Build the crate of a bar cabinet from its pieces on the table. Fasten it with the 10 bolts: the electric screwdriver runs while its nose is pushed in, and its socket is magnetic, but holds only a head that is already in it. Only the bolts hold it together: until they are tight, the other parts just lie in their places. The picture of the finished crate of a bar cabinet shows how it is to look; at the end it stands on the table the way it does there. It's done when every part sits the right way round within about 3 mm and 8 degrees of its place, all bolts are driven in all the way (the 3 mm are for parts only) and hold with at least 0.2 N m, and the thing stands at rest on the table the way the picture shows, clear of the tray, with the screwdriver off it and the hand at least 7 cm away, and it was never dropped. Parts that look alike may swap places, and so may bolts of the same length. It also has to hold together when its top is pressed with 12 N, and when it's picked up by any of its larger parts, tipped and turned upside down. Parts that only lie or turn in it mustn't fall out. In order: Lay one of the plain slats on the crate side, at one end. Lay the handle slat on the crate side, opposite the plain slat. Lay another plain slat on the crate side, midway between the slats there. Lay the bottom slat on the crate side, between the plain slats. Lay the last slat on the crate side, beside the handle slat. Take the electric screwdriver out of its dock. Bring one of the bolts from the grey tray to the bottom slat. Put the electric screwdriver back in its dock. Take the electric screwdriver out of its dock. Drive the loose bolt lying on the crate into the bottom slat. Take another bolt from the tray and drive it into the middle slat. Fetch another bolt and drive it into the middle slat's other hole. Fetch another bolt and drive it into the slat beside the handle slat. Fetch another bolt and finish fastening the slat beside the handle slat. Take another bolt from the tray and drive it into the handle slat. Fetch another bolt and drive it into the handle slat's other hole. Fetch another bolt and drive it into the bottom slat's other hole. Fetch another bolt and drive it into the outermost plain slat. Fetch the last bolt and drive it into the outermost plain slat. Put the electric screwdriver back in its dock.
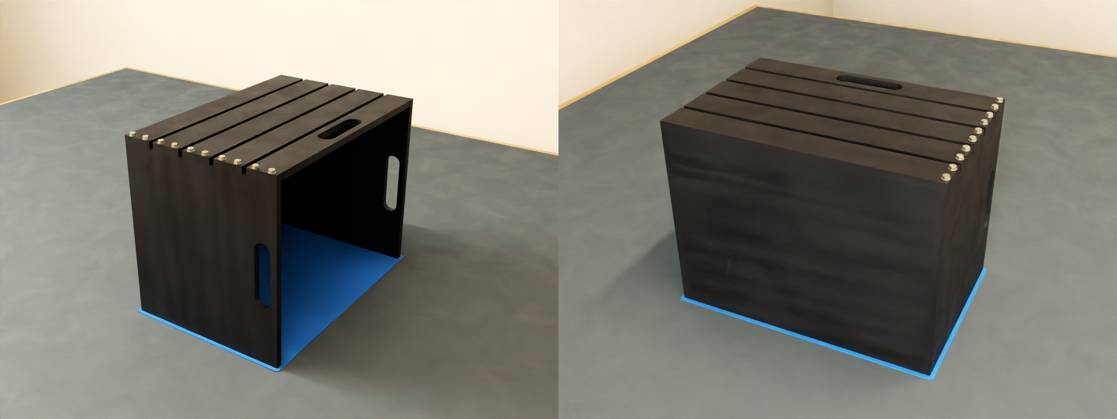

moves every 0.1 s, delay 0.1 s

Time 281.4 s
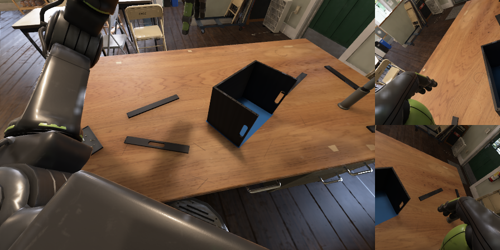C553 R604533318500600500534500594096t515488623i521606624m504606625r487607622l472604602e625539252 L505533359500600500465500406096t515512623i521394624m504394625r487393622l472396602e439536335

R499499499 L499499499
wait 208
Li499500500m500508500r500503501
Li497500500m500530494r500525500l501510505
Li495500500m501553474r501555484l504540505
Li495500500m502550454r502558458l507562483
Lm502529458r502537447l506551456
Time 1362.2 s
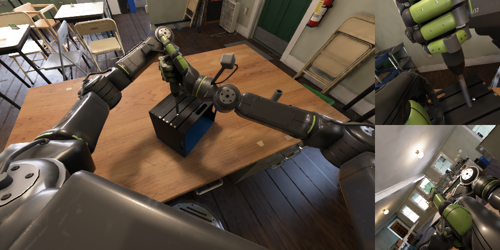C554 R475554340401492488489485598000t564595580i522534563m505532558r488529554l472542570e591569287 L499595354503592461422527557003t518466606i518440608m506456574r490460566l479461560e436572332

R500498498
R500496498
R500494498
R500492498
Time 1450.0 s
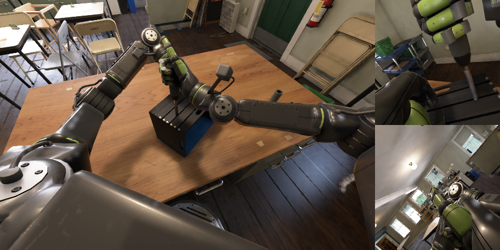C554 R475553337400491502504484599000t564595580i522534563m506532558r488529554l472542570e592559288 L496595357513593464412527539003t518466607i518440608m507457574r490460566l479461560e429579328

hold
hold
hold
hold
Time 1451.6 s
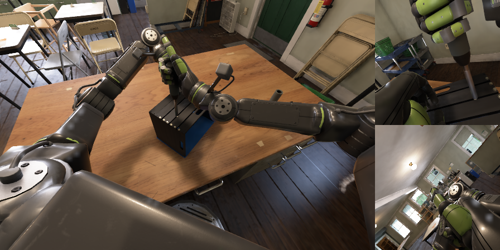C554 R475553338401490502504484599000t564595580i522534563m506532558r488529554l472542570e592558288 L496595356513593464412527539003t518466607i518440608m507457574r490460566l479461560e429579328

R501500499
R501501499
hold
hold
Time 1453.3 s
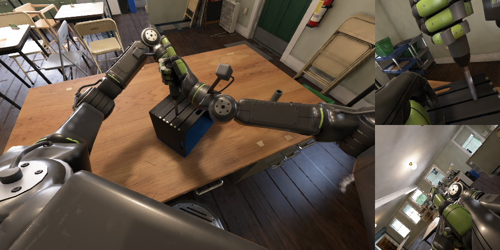C554 R475553338400491502504484599000t564595580i522534563m506532558r488529554l472542570e592559288 L496595357513593464412527539003t518466607i518440608m507457574r490460566l479461560e429579328

hold
hold
hold
hold
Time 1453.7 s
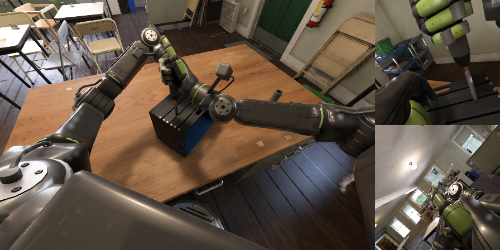C554 R475553338400491502504484599000t564595580i522534563m506532558r488529554l472542570e592559288 L496595357513593464412527539003t518466607i518440608m507457574r490460566l479461560e429579328

hold
hold
hold
hold
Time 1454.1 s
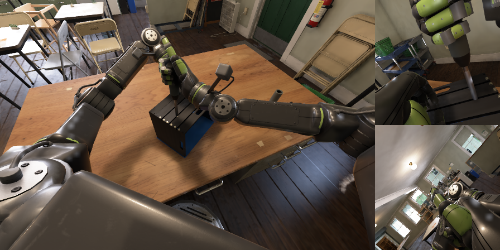C554 R475553338400491502504484599000t564595580i522534563m506532558r488529554l472542570e592559289 L496595357513593464412527539003t518466607i518440608m507457574r490460566l479461560e429579328

hold
hold
hold
hold
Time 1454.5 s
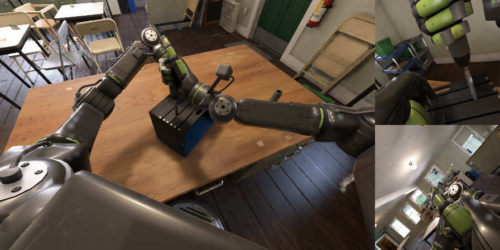C554 R475553338400491502504484599000t564595580i522534563m506532558r488529554l472542570e592559288 L496595357513593464412527539003t518466607i518440608m507457574r490460566l479461560e429579328

hold
hold
R501500498
R501501498
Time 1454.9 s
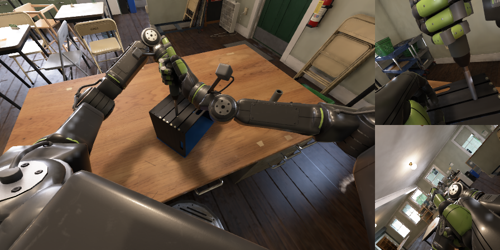C554 R475553338400491502504484599000t564595580i522534563m506532558r488529554l472542570e592559289 L496595357513593464412527539003t518466607i518440608m507457574r490460566l479461560e429579328

R501503498500500501500
R501504498
hold
R501502499
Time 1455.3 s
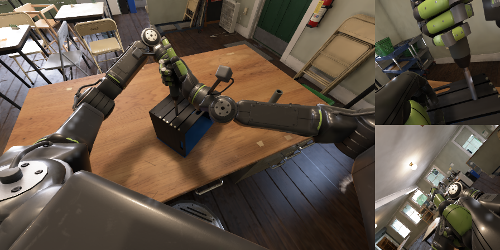C553 R475554338400490502504483599000t564595580i522534563m506532558r489529554l472542570e592560288 L496595357513593464412527539003t518466607i518440608m507457574r490460566l479461560e429579329

hold
hold
hold
hold
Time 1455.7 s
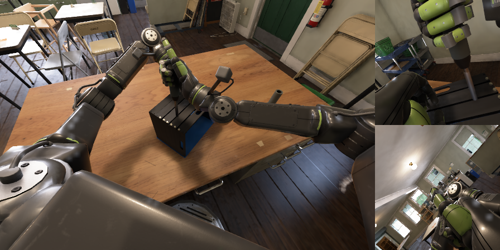C553 R475554338400491502504483599000t564595580i522534563m506532558r489529554l472542570e592560288 L496595357513593464412527539003t518466607i518440608m507457574r490460566l479461560e429579329

hold
hold
R500498499
R500497499
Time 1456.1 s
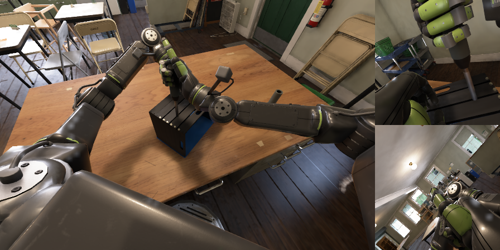C553 R475554338400491502504483599000t564595580i522534563m506532558r489529554l472542570e592560288 L496595357513593464412527539003t518466607i518440608m507457574r490460566l479461560e429579329

hold
R500498498500500500500
hold
R501498498
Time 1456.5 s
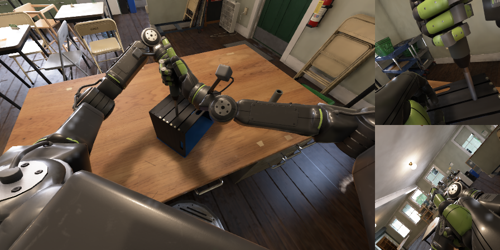C554 R475554338400491502504484599000t564595580i522534563m506532558r488529554l472542570e592559288 L496595357513593464412527539003t518466607i518440608m507457574r490460566l479461560e429579328

hold
hold
hold
hold
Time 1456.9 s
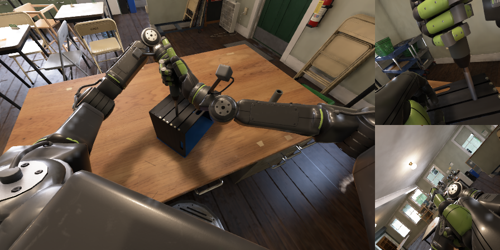C554 R475554338400491502504484599000t564595580i522534563m506532558r488529554l472542570e592559288 L496595356513593464412527539003t518466607i518440608m507457574r490460566l479461560e429579328

hold
hold
hold
R500499499500500500500
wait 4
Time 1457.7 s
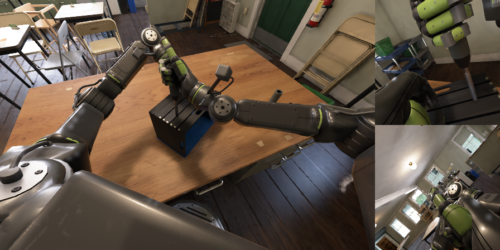C554 R475554338400491502504484599000t564595580i522534563m506532558r488529554l472542570e592559288 L496595356513593464412527539003t518466607i518440608m507457574r490460566l479461560e429579328

R501498498
hold
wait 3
L501498497
R500495498 L503498492
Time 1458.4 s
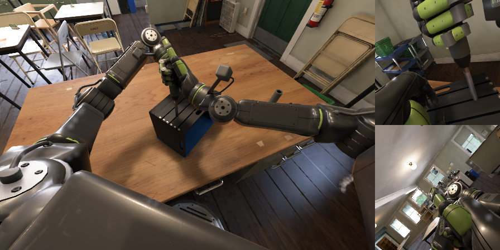C554 R475554338400490502504484599000t564595580i522534563m506532558r488529554l472542570e592559288 L496595356513593464412527539003t518466607i518440608m507457574r490460566l479461560e429579328

R501490497 L505499485
R501485496500499500500 L507499475
R503484492500498500500 L509498469
R506485482501496500500 L509498467501499499500
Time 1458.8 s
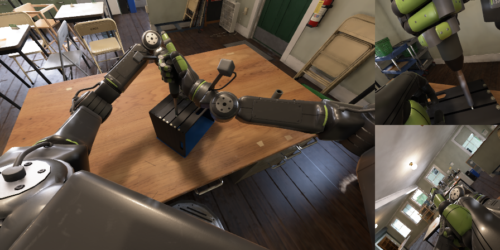C554 R475550337401490501503484599000t564595580i522534563m506532558r488529554l472542570e592557288 L498595349513593464412527539003t518466607i518440608m507457574r490460566l479461560e427581326

R509489473500494500500 L508498470e488505493
R511493466500492500500 L507499476
R511496465500491500500 L505499484
R510501471500492500500 L503499492
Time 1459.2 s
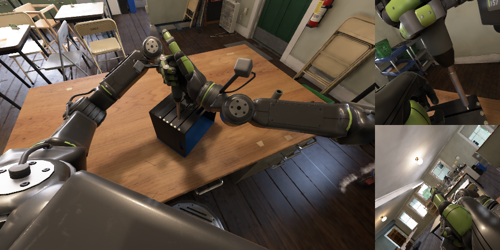C553 R479546325401489492494484599000t564595580i522534563m506532558r488529554l472542570e598555285 L501595338514593466412527539003t518466607i518440608m507456574r490460566l479461560e422584324

R507504479501494500500
R504505486501496500500
R502503492
R501501496500499499500
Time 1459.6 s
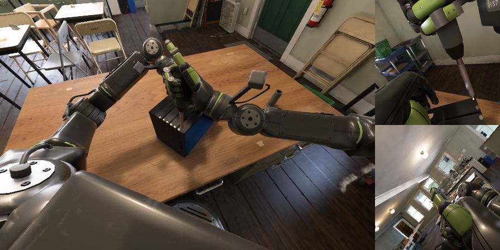C554 R481548317402489485487484598000t564595580i522534563m506532558r488529554l472542570e603559281 L501595337514593465412528539003t518466607i518440608m507456574r490460566l479461560e421585323

hold
hold
hold
hold
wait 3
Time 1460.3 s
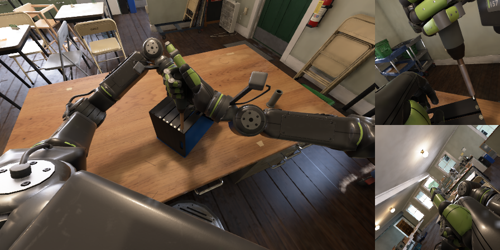C554 R481549317402489484486484598000t564595580i522534563m506532558r488529554l472542570e603560281 L501595337514593465412528539003t518466607i518440608m507456574r490460566l479461560e421585323

hold
hold
hold
hold
hold
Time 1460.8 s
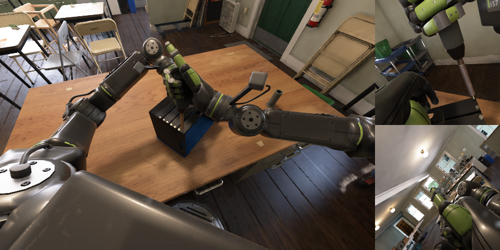C554 R481549317402489484486484598000t564595580i522534563m506532558r488529554l472542570e603560281 L501595337514593465412528539003t518466607i518440608m507456574r490460566l479461560e421585323

hold
hold
hold
hold
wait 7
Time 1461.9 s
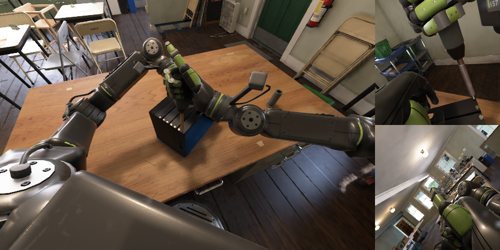C554 R481549317402489484486484598000t564595580i522534563m506532558r488529554l472542570e603560281 L501595337514593465412528539003t518466607i518440608m507456574r490460566l479461560e421585323

hold
hold
hold
hold
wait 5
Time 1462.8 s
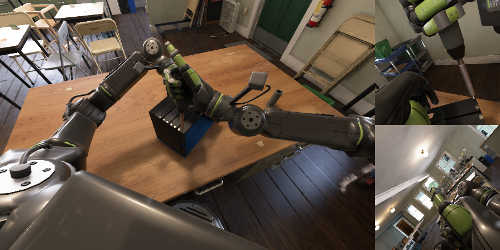C554 R481549317402489484486484598000t564595580i522534563m506532558r488529554l472542570e603560281 L501595337514593465412528539003t518466607i518440608m507456574r490460566l479461560e421585323

hold
hold
hold
hold
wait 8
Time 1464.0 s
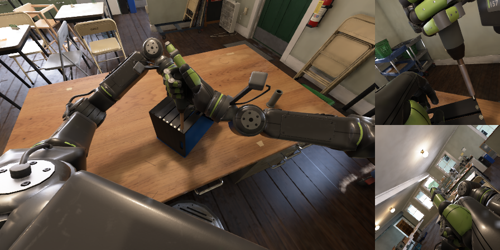C554 R481549317402489484486484598000t564595580i522534563m506532558r488529554l472542570e603560281 L501595337514593465412528539003t518466607i518440608m507456574r490460566l479461560e421585323

hold
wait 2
R501500498
R501501498
R501502498
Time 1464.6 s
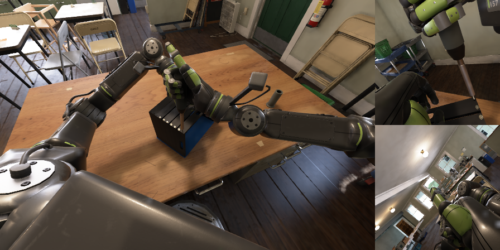C554 R482549317402489484486484598000t564595580i522534563m506532558r488529554l472542570e603560281 L501595337514593465412528539003t518466607i518440608m507456574r490460566l479461560e421585323

R501502498
R501501498
R501501498
R501501498
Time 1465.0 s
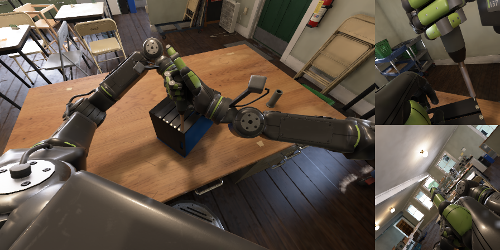C554 R482550317402489484486484598000t564595580i522534563m506532558r488529554l472542570e603561280 L501595337514593465412528539003t518466607i518440608m507456574r490460566l479461560e421585323

R501501498
hold
hold
hold
